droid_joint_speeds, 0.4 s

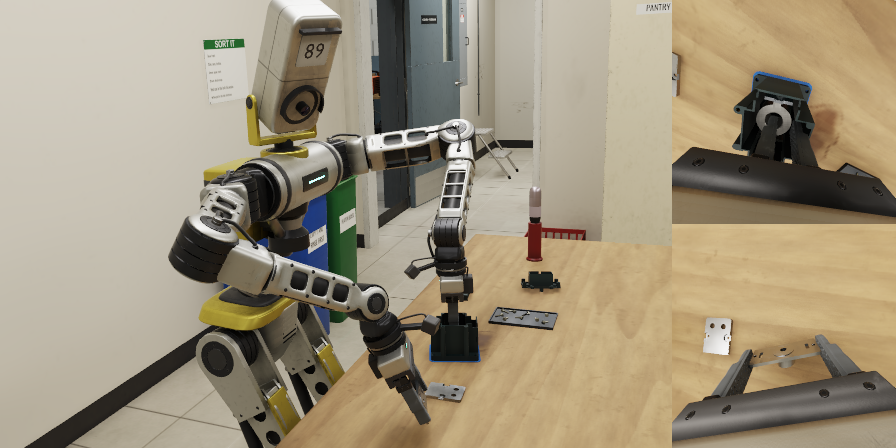R joints 92 69 -122 117 -118 41 40, 423 -261 60, 37 21 -91, 36 -93 -7, 85. L joints 100 22 -126 109 -95 55 -77, 385 78 56, 5 -2 -100, -29 96 -4, 19. Torso joints 395. Base. Camera 789 -1313 667, -42 87 -25, 90 42 -6

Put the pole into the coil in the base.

[-0.03, 0.05, 0.28, -0.07, 1.75, -0.28, -1.96, 0.34, 0.17, 0.08, 0.18, 0.05, 0.30, 0.16, -0.20, 0.82, 0.000, 0.000, 0.000, 0.000]
